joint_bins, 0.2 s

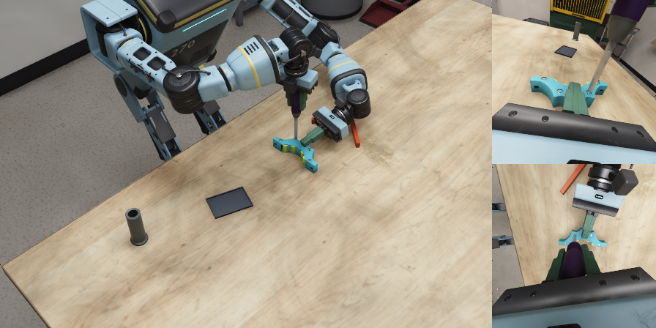R joints 119 7 -76 78 88 -99 146, 531 23 179, -2 8 -100, 97 26 0, 29. L joints 81 24 -56 64 128 -70 90, 565 30 46, -17 -95 -24, -98 18 -1, 0. Torso joints 352. Base. Camera 1423 -960 1251, -54 47 -70, 68 73 -4

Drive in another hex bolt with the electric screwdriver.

126 128 127 128 127 129 127 0 128 128 128 128 128 128 128 0 128 128 128 128
